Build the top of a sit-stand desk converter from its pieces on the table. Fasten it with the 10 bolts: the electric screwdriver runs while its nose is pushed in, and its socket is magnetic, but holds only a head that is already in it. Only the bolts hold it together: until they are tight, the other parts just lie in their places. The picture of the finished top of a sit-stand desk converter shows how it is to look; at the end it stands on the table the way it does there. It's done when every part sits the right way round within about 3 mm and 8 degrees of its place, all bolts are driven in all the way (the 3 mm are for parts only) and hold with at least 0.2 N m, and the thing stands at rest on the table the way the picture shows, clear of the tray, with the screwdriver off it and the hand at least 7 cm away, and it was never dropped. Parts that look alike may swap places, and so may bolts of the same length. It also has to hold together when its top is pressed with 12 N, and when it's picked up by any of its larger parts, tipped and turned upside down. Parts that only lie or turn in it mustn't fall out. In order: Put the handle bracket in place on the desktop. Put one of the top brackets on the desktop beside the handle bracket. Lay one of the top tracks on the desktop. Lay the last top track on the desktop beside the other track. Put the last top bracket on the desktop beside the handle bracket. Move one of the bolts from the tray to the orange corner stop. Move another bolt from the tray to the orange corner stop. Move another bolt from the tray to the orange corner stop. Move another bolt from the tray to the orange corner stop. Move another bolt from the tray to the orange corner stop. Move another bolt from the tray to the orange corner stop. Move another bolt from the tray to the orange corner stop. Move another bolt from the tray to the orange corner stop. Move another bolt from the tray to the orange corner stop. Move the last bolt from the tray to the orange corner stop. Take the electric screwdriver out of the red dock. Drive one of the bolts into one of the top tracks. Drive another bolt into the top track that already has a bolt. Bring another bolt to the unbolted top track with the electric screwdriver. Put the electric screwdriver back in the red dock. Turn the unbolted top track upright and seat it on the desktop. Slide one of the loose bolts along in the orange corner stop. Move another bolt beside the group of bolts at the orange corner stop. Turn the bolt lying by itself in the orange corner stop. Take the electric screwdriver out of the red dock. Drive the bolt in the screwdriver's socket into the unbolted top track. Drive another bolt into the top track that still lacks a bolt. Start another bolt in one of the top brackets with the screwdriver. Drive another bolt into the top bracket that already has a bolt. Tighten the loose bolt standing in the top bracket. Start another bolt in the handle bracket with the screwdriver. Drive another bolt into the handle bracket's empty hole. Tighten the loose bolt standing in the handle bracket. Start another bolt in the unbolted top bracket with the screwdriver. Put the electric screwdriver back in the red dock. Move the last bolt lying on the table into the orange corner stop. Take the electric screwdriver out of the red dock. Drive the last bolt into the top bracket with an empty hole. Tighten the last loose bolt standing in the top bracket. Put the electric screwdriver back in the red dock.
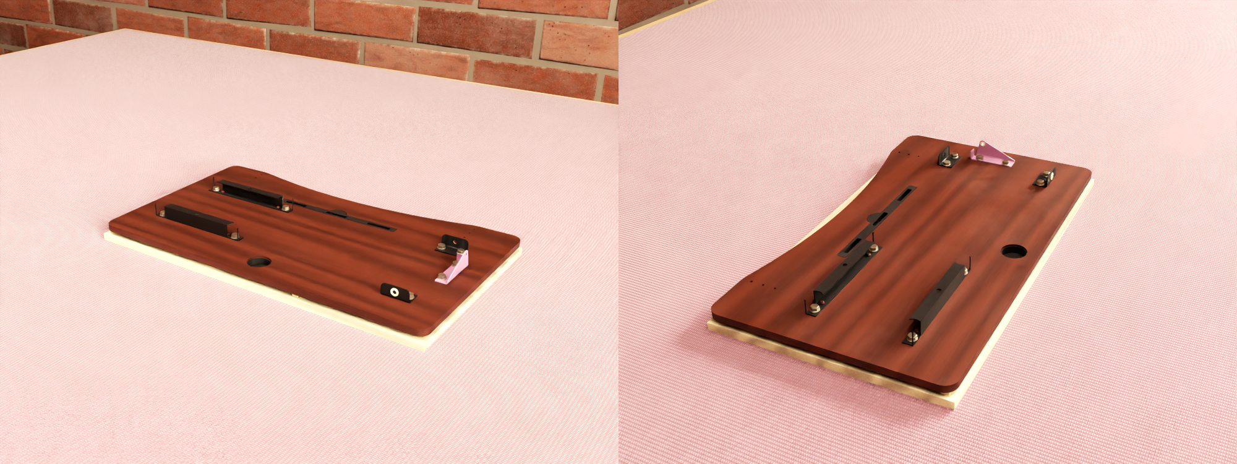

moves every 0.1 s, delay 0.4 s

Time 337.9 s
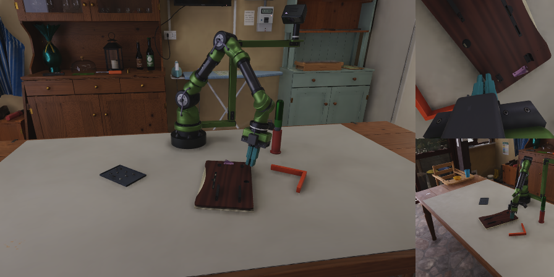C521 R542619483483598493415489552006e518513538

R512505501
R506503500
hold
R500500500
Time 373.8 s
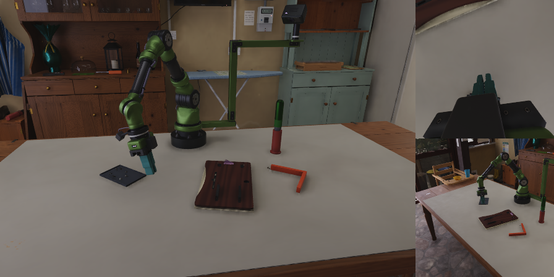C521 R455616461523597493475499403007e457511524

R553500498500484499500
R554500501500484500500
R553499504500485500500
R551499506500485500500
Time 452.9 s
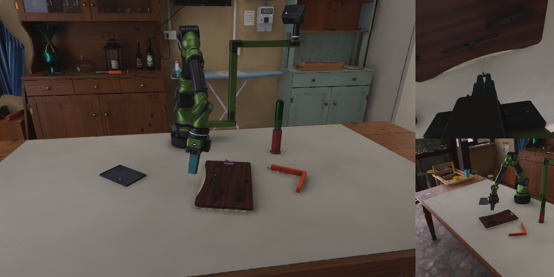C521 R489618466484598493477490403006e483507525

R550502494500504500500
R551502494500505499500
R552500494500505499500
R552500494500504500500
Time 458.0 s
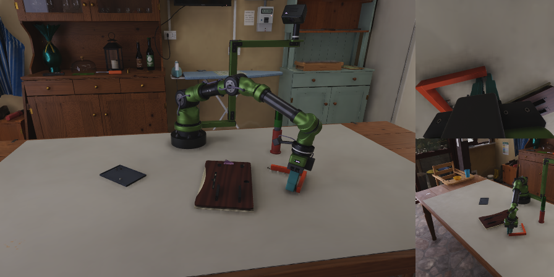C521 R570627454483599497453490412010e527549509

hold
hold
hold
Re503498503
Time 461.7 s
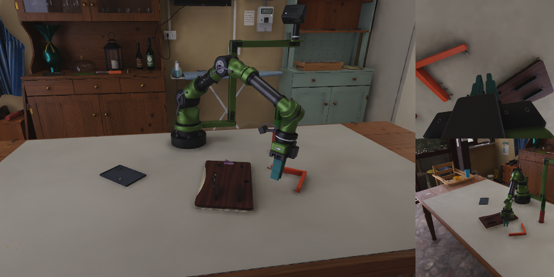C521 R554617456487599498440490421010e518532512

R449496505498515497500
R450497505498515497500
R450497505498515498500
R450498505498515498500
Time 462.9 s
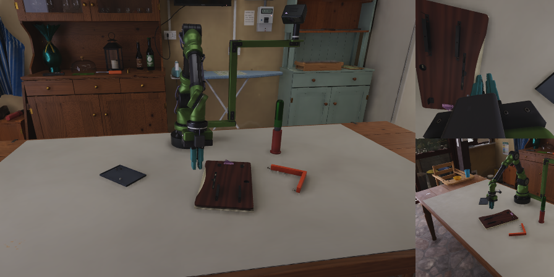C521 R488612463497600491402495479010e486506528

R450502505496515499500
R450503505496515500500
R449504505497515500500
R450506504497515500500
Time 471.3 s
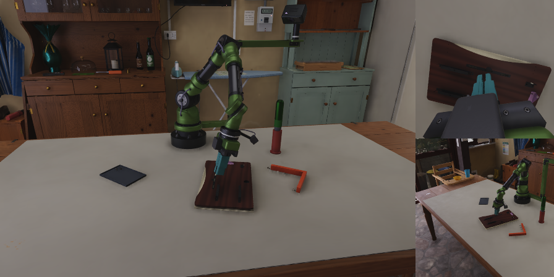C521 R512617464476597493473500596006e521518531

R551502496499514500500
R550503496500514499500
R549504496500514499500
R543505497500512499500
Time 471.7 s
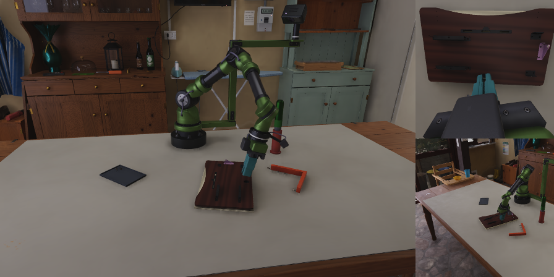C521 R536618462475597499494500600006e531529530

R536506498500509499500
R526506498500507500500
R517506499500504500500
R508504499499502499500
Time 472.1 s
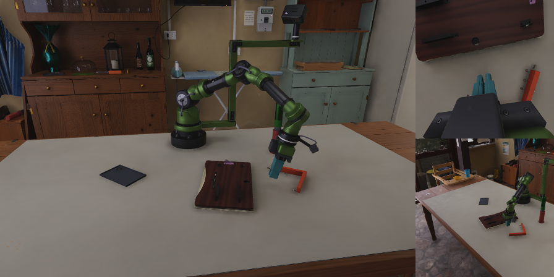C521 R558619460475597504516500599006e537543524

hold
R500500500500500500500
hold
hold
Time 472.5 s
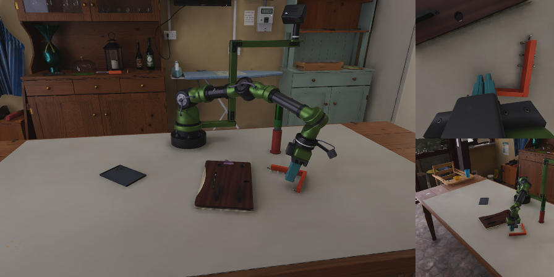C521 R570622460476597507527500596006e538556518

hold
hold
hold
hold
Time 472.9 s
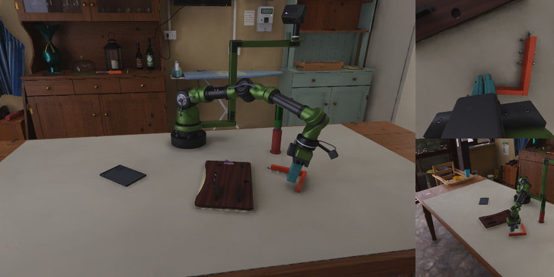C521 R571622460476597506528501596006e538556518

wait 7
R501504499
R503509499
R503510499
R502509499
R501507499
R501505499
hold
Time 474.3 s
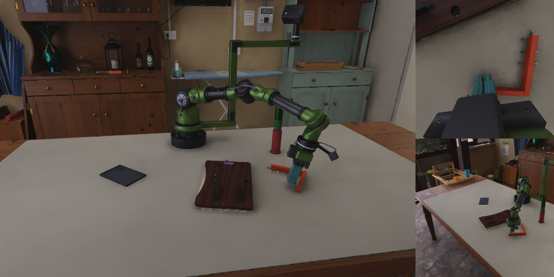C521 R571624460476597506528501596006e538558517

R500501500500500500515
R500501500500500500504
hold
hold
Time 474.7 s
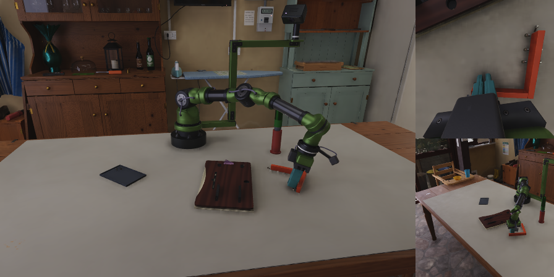C521 R572627459476597506528501596006e538561516

hold
hold
hold
R499498499
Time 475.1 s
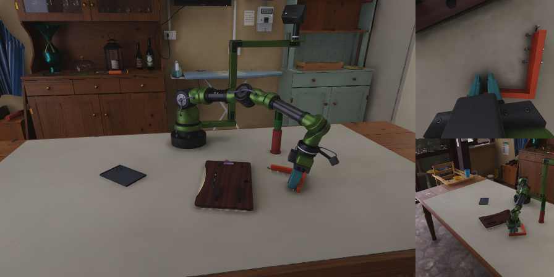C521 R572628459476597506528500596011e538561516

R499495499
R500493500
R501494500
R501496500
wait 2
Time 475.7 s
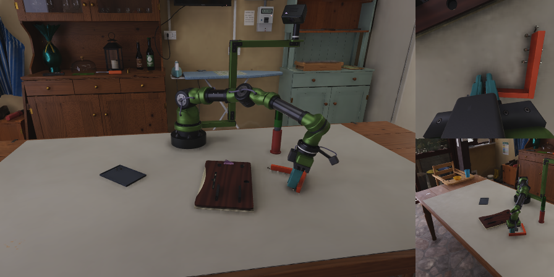C521 R572627459476597506528501596010e538561516

hold
hold
hold
hold
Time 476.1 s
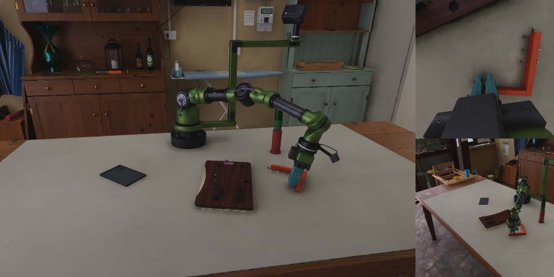C521 R572625459476597506528501596010e538560516

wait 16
R497497499500499500500
R493492498500497500500e497485502
R486488494500494499500
R478486487500491499500
R470487483501487499500
R463490482501484499500
R460492482501482498500
R459493484501482498500
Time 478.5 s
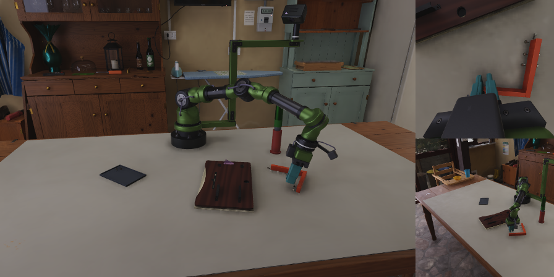C521 R569622458477597505523500597010e537554517

R457493485501482499500
R457494486501482499500
R457495488501482499500
R457496491501482499500
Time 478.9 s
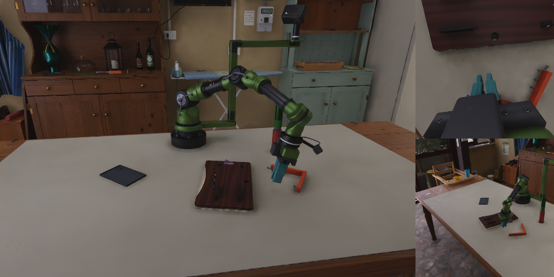C521 R556618451478597502504499600010e531543517

R458497493501482499500
R458496494502482499500
R458497495502482499500
R458499496502482500500
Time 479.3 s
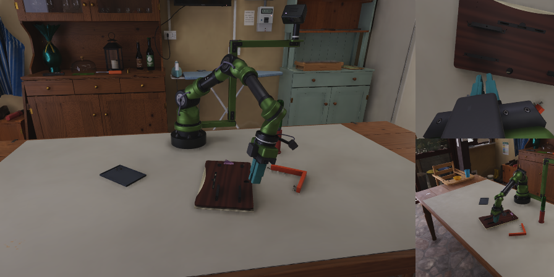C521 R534615445480598497472498596010e523532516

R459499498502482500500
R459498500502482500500
R458498502502482499500
R458498503502482500500
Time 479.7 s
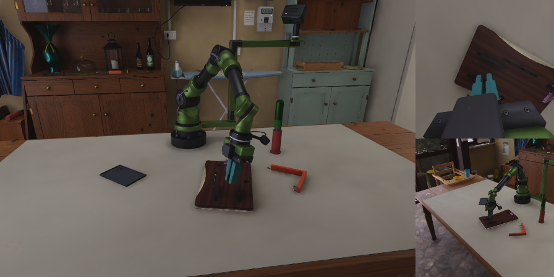C521 R516613442483598494447496585010e512524515

R459499506502482500500
R460500508502482500500
R460500509502482500500
R461499509502482500500
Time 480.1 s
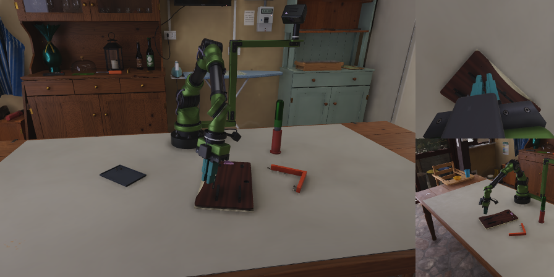C521 R500613442485599493428494569010e502519515

R462499510502482500500
R464500512502482501500
R465501514501482501500
R467502516502482501500
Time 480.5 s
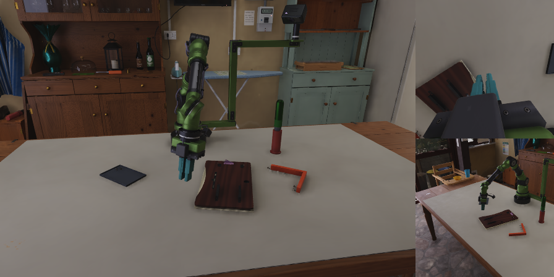C521 R479612446488599492410493543010e491514516

R467501517502482501500
R467501518502482501500
R468501519502482501500
R470502519501482501500
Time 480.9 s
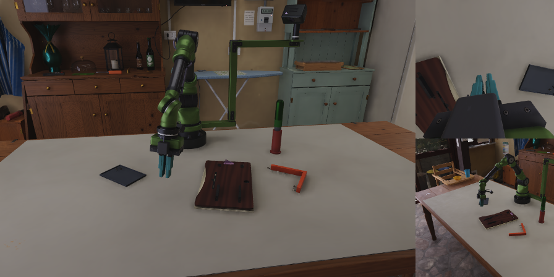C521 R463612451490599491402491517010e481511519

R470501520501482501500
R472502521502482502500
R473502522502482502500
R474503523501481502500
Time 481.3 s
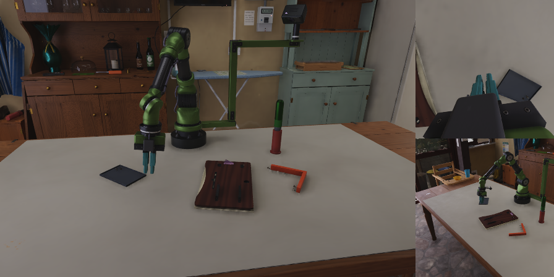C521 R449613460491599492401490489010e473508523

R475504525501482502500
R476506525501482502500
R477507525501482501500
R479506525501482501500
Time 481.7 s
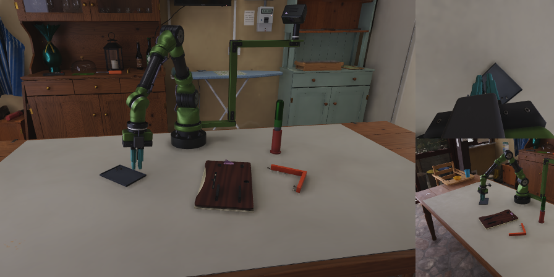C521 R436614469491599491408488462010e467506528

R482507523501484502500
R485509519500486502500
R490510515500490501500
R494511510500494501500
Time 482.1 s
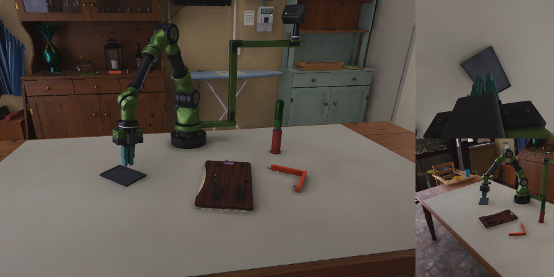C521 R426616480491599490423487438010e461505533

R497508505500497501500
R499504502
hold
hold
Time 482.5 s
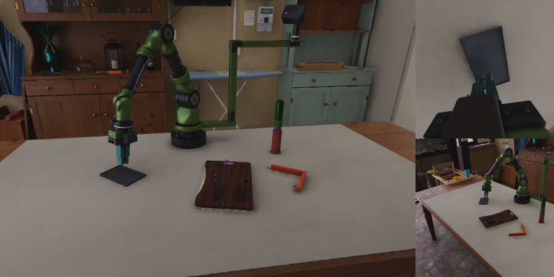C521 R420620489491599489438486423010e457505536

hold
hold
hold
hold
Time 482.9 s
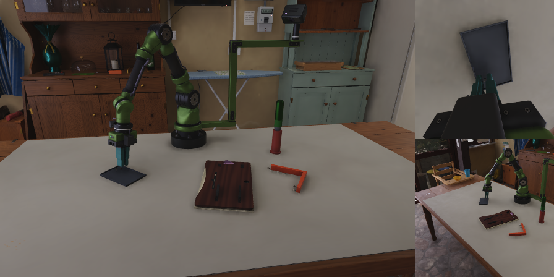C521 R419622490491599488440485421010e455506536

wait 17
R500501500
R499504500500498500500
R498507501500497500500
R498508501
R499508501
R500507500
R500505500
hold
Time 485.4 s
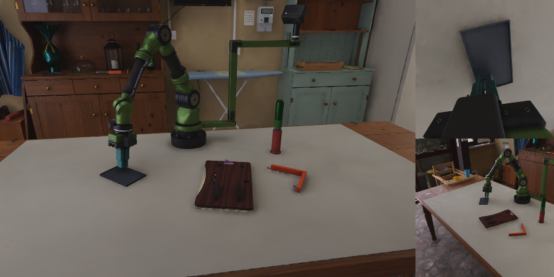C521 R418624490491599488442485420010e454506535

R500501500500500500497
hold
R500500500
hold
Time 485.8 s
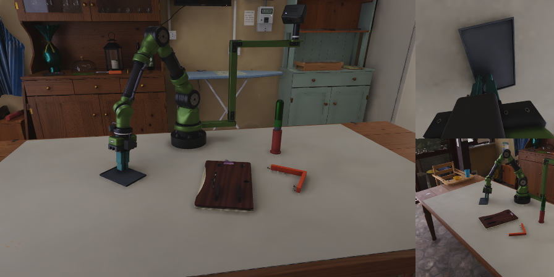C521 R418627491491599488442485420010e452508533

hold
hold
hold
hold
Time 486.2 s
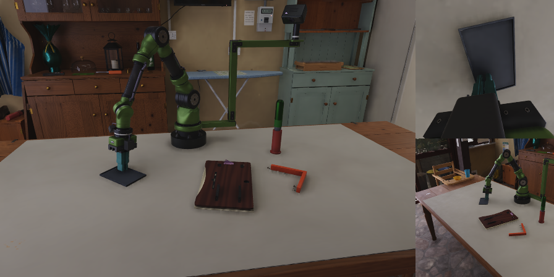C521 R418627491491599488442485420007e452508533

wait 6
R500498500
R500494500
R501490499500501500500
R504487494500504500500
R509487488500508500500
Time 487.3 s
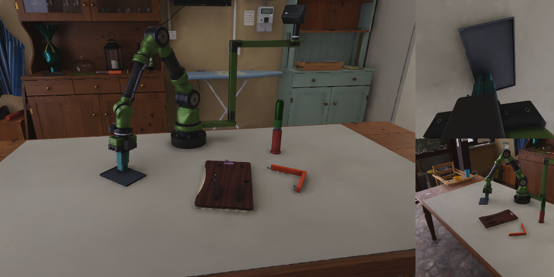C521 R418627491491599488442485420007e452508533

R514488482500512500500
R517490477500515500500
R521493474500517500500
R525494474500518500500
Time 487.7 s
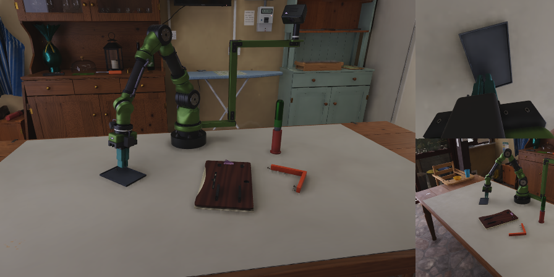C521 R419622489491599489439485423007e455506535

R527494474500519499500
R527494475500519499500
R528496476500518500500
R530497477500518500500
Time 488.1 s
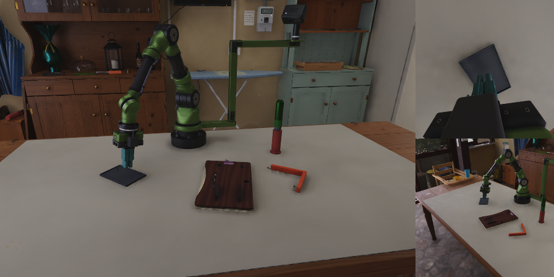C521 R428618478488599491422485439007e462506531

R532497478500519500500
R534497479500519500500
R536498480500518500500
R536499481500518500500
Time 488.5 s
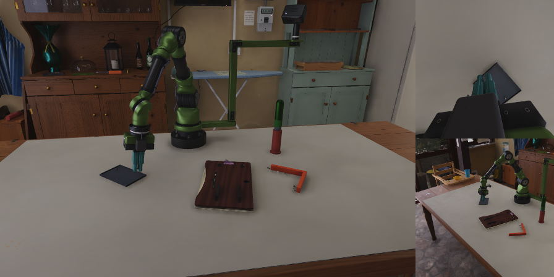C521 R440616467487599495408486463007e469508525

R538500482500519500500
R539499483499519500500
R539498486499518499500
R539498488500518499500
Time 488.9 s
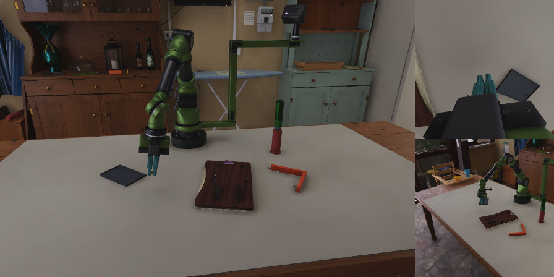C521 R455615458486599499402485491007e478511519

R540500490500519500500
R542501492500519500500
R544500493500518500500
R544500494500518500500
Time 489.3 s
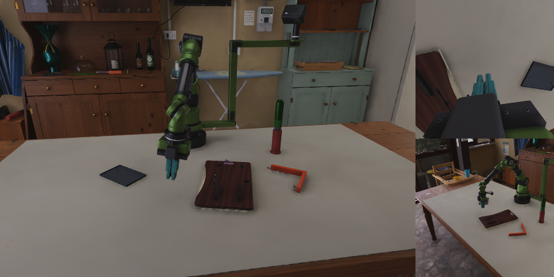C521 R472614451486599502403486519007e487515515

R545500496500518500500
R545500499500519499500
R545501501499519499500
R545501502499518500500
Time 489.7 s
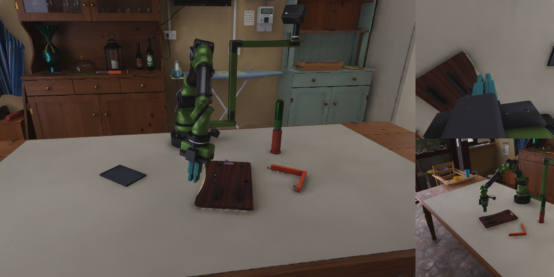C521 R491614447487599506412486546007e496519512

R546501505500518500500
R546501507500518500500
R546501508500518500500
R547502509500519499500
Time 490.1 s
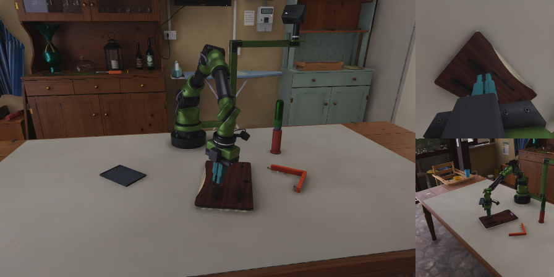C521 R511615446490599509429486569007e505524511

R547503511500519499500
R547503513500518500500
R546503515500518500500
R545504516500519499500
